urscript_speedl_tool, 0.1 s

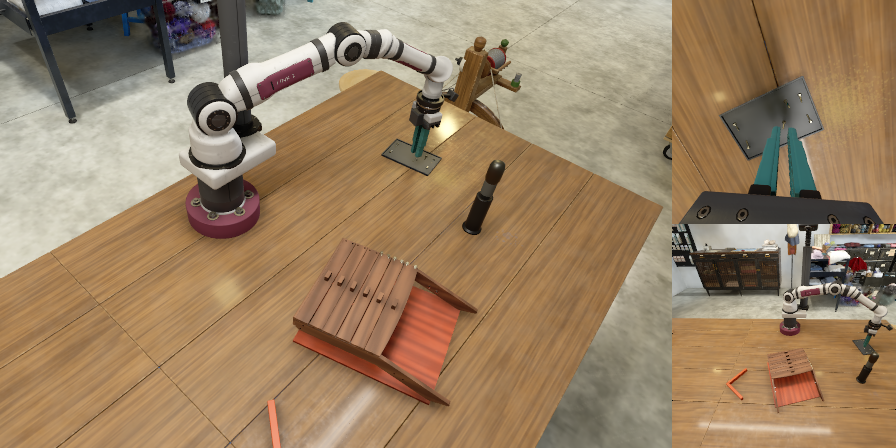R 292 788 1058, 0 100 0, 46 0 -89, 10. Camera 829, 6 72 69, 100 -8 0

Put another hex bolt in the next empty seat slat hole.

speedl(in_tool([0.037, 0.008, 0.072, 0.00, -0.02, 0.15]), a=5)
rq_move(223)
